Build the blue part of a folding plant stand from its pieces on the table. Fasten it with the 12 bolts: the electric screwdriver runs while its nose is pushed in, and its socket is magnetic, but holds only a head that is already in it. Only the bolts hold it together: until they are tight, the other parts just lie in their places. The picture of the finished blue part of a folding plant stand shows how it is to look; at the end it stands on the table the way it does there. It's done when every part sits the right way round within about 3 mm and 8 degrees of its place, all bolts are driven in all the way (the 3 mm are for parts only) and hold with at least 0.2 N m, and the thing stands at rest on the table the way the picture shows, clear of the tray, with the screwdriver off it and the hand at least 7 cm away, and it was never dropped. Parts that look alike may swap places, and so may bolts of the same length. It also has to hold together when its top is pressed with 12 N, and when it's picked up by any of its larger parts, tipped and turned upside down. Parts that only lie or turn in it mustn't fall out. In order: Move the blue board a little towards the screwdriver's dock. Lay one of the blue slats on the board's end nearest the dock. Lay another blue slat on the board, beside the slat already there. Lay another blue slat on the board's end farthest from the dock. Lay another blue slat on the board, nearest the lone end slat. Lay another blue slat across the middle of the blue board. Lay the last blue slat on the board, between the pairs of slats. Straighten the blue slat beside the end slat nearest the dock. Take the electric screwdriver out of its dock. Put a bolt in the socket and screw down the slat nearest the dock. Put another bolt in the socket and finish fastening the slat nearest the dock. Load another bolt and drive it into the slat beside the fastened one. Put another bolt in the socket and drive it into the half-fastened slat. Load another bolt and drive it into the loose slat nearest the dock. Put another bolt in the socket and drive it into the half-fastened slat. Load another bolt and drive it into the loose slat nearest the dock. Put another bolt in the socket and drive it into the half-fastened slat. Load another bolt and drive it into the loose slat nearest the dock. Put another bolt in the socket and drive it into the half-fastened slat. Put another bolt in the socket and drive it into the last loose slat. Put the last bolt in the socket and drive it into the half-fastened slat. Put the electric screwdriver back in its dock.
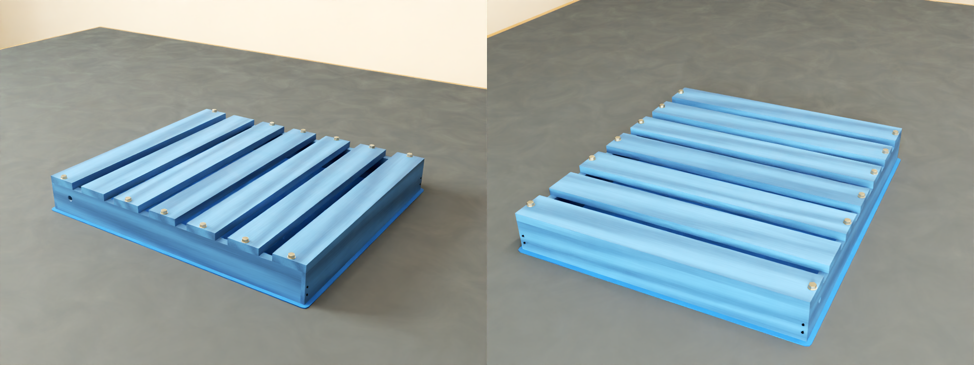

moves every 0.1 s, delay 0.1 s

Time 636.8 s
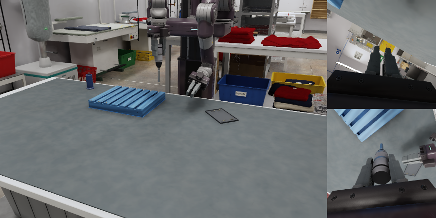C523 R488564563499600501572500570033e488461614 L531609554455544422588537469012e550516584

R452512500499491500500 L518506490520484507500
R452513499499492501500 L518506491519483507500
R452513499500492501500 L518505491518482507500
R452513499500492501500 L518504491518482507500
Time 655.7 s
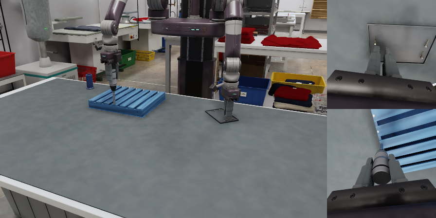C523 R439590561499600500548501588033e461484609 L572627539501600500489500599012e574504565

R518478503 L502496529500526501500
R527478502 L502497530500527501500
R537479502 L501498529500527500500
R545481502 L501498528500527500500
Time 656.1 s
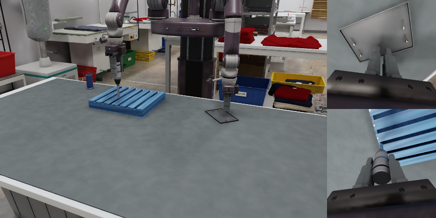C523 R448581562498600500548501588033e468474610 L573626552500600499529501596012e574500567

R548482502 L502499526501525500500
R549483502 L501500523501521500500
R548483502 L501501519500516500500
R545483502 L501501514500511500500
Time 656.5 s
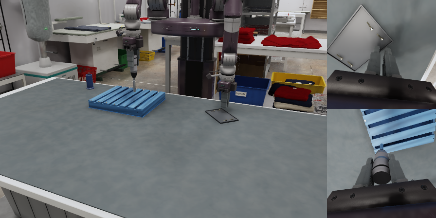C523 R470574562498600500548501588033e481466612 L573626562500600500561501580012e574499569

R543483503 L500501508500506500500
R540485503 L500501504500503500500
R534487502
R527489502 L499500501
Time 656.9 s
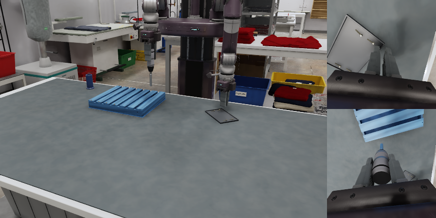C523 R488567563498600500548501588033e491462614 L574627565499600499568501574012e574500569

R518492502
R510494501
R505497501
R501498501
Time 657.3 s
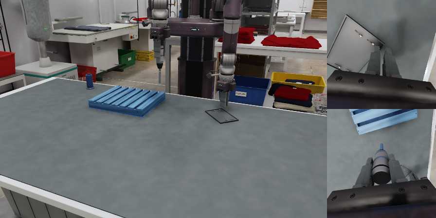C523 R495565563498600500548501588033e494461615 L574627565499600500567501574012e574500569

hold
hold
hold
hold
L500499501
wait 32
L500500502500499500500
L500502502
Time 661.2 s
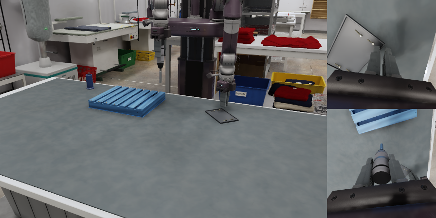C523 R495565563499600500548501588033e494461615 L574627565499600500567501574012e574500569

L500505502501498500500
L500506502
L500505502
L500504501
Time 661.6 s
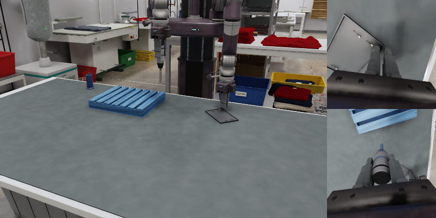C523 R495565563499600500548501588033e494461615 L574630565499600501566500575012e574503569

L499502501
L498500500
L497499498
L496499497
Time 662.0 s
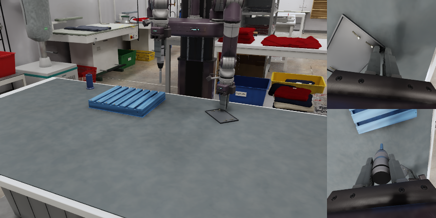C523 R495565563499600500548501588033e494461615 L573631565499600501566500575012e574504569

L496499496
L496499496
L496499496
L496498496
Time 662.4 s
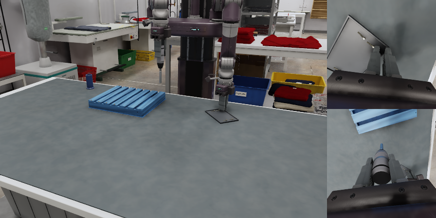C523 R495565563499600500548501588033e494461615 L572631563499600501566500576012e572504568

L496498497e496501506
L496499498e497502510
Re500500498 L496498499e498501506
L498498499
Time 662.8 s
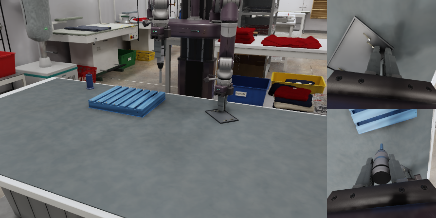C523 R495565563499600500548501588033e494461615 L570631561500600500566500575012e571504570

L499499500e500501501
L500499501
L501496502
L502495503
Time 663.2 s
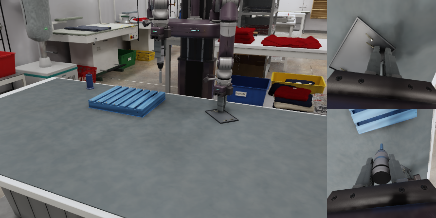C523 R495565563499600500548501588033e494461615 L570630561500600501566500575012e571503571

L504495500
L506495497
L508496495
L509496493e507498492
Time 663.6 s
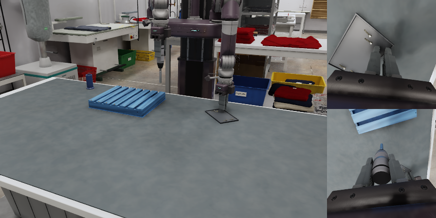C523 R495565563499600500548501588033e494461615 L572628560500600501566500575012e574502571

L508497494
L505498496
L503498500
hold
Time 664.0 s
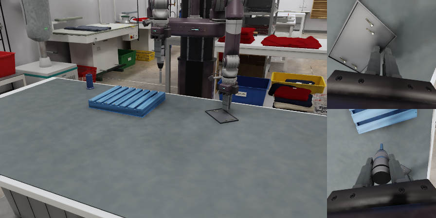C523 R495565563499600500548501588033e494460615 L575628557499600501566500575012e576501569

hold
L499499501
hold
hold
hold
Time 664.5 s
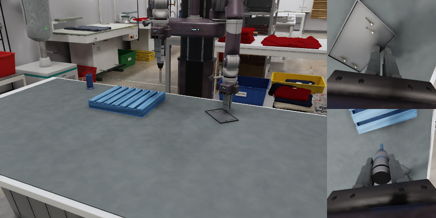C523 R495565563499600500548501588033e494460615 L575628557500600501566500575012e576501569

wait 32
L500499501500498500500
L501499499500496500500
L502498496501492500500
L503498494502488499500
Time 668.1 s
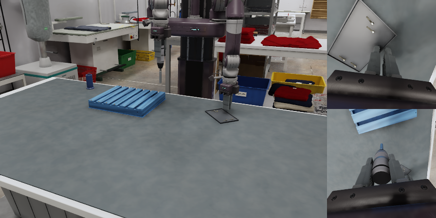C523 R495565563499600500548501588033e494460615 L576628556499600501562499578012e576502569

L504498493502484501500
L503497492502482505500
L502497490502482509500
L502497488502479510500
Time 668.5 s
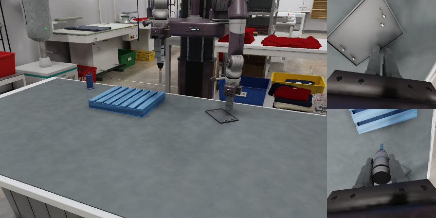C523 R495565563499600500548501588033e494460615 L577627552494600504541498591012e581503568

L503497485501475509500
L504497483501474508500
L505497483500473508500
L505497484500475508500
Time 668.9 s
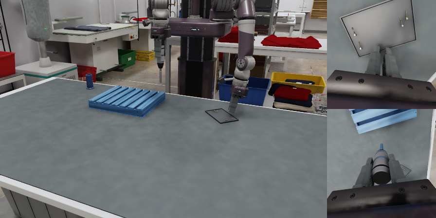C523 R495565563499600500548501588033e494460615 L579626545479598501504499600012e589505569

L504498486499478507500
L503500489499482506500
L503502493499487504500
L502501496499492502500
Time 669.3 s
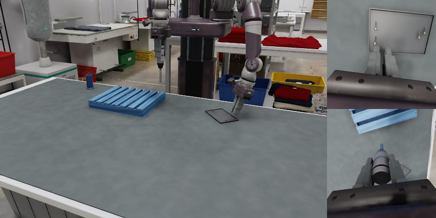C523 R495565563499600500548501588033e494460615 L581627539470595493472498596012e593508570

L501501498499496501500
hold
hold
hold
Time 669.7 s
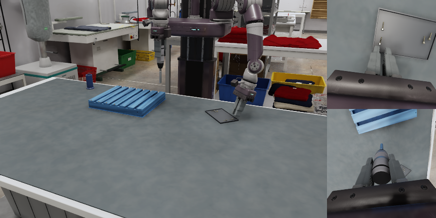C523 R495565563499600500548501588033e494460615 L581627538469595491467499594012e593509570

hold
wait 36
L499498502500503500500
L498498503500507499500
L496498504500512498500
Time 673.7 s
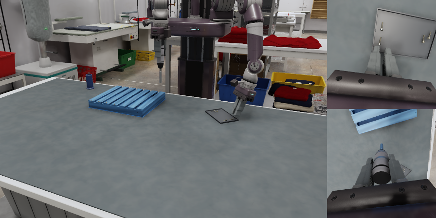C523 R495565563499600500548501588033e494460615 L581627538469595492472499596012e593508570

L495498506500517498500
L494498507500521498500
L493497508500524498500
L493497508499526498500
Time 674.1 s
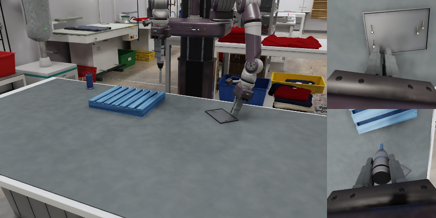C523 R495565563499600500548501588033e494460615 L579627541471596502503499600012e590508568

L493498508499526497500
L493499508499526497500
L493499508499526497500
L493499507499527498500
